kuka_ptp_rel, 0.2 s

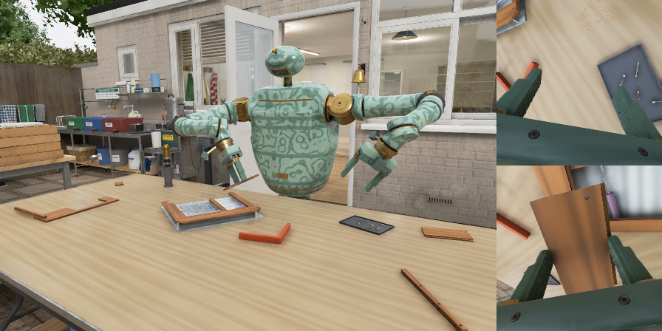R joints 88 33 -85 110 -116 78 -95, 455 -22 892, -1 45 -89, -54 -75 -38, 67. L joints 40 95 -42 108 153 -83 57, 384 384 917, 0 -61 -79, -50 69 -53, 86. Torso joints 256. Base. Camera 1480 674 1182, -83 -53 -19, -54 84 -2

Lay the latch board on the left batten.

R: PTP_REL {A1 4.29, A2 -4.87, A3 -4.83, A4 -2.96, A5 -3.01, A6 6.46, A7 1.23}
R: GRIP(62.2)
L: PTP_REL {A1 2.06, A2 3.52, A3 -3.22, A4 -1.58, A5 -3.41, A6 -1.33, A7 -1.86}
SET_torso({t1 -1.7})
